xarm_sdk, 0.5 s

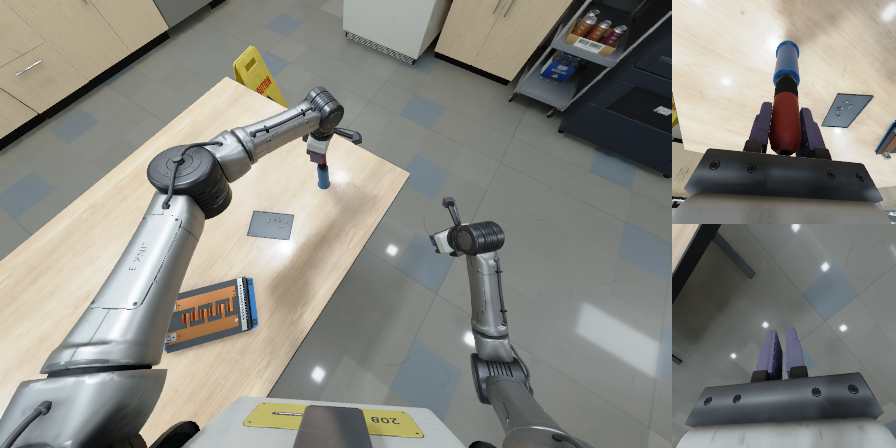R 441 -298 75, 28 13 -95, 44 -90 0, 9. L 664 82 171, 4 15 -99, -98 19 -1, 30. Base. Camera 216 3 738, 36 2 -93, 5 -100 0
right.set_servo_cartesian([440.7, -297.9, 74.7, 180.0, -18.0, 25.8])
right.set_gripper_position(81)
left.set_servo_cartesian([663.6, 81.7, 171.4, -179.5, 8.9, -100.8])
left.set_gripper_position(271)
base.move(0.0, 0.0, 0.0)

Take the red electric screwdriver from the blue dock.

right.set_servo_cartesian([440.9, -297.8, 74.7, 180.0, -18.0, 25.8])
right.set_gripper_position(172)
left.set_servo_cartesian([663.8, 82.0, 172.2, -179.5, 8.8, -100.8])
left.set_gripper_position(470)
